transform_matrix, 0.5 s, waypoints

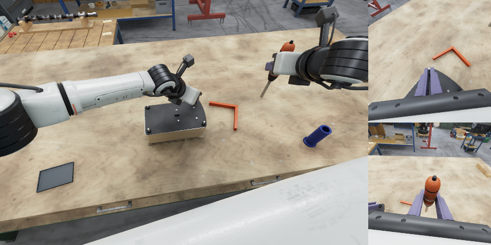R 483 -415 1038, 74 -29 -61, -37 -93 0, 32. L 568 -185 882, 38 -51 -77, -79 -62 2, 6. Base. Head -16 55. Camera 140 -20 1358, 56 -16 -82, -28 -96 0
right matrix: 0.566 -0.367 0.738 0.483 -0.226 -0.930 -0.289 -0.415 0.793 -0.003 -0.610 1.038; gripper: 0.032
left matrix: 0.485 -0.786 0.383 0.568 -0.600 -0.618 -0.508 -0.185 0.636 0.016 -0.771 0.882; gripper: 0.006
base: 0.000 0.000 0.000
head: -0.280 0.953

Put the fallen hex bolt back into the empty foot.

right matrix: 0.563 -0.375 0.736 0.483 -0.230 -0.927 -0.296 -0.414 0.794 -0.003 -0.608 1.039; gripper: 0.000
left matrix: 0.484 -0.787 0.383 0.569 -0.600 -0.617 -0.509 -0.185 0.636 0.017 -0.771 0.877; gripper: 0.000
head: -0.279 0.953
